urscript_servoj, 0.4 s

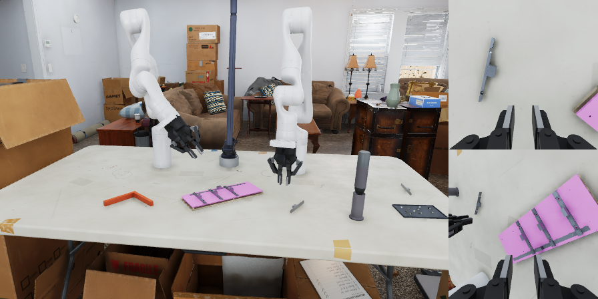R joints -7 24 -22 116 -46 42 23, 422 -78 194, 0 62 -79, 0 -79 -62, 24. L joints 16 26 6 121 -5 34 7, 410 258 96, 0 0 -100, -24 -97 0, 20. Camera 1583 190 542, -95 -13 -28, -13 99 0
servoj([-0.1179, 0.4248, -0.3771, 2.0261, -0.7950, 0.7246, 0.3934]) # right
rq_move(183) # right
servoj([0.2852, 0.4451, 0.1105, 2.1072, -0.0787, 0.5915, 0.1254]) # left
rq_move(196) # left

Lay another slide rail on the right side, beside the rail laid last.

servoj([-0.1174, 0.4259, -0.3766, 2.0247, -0.7936, 0.7263, 0.3923]) # right
servoj([-0.0345, 0.5051, -0.0685, 2.1104, 0.0553, 0.5310, 0.4312]) # left
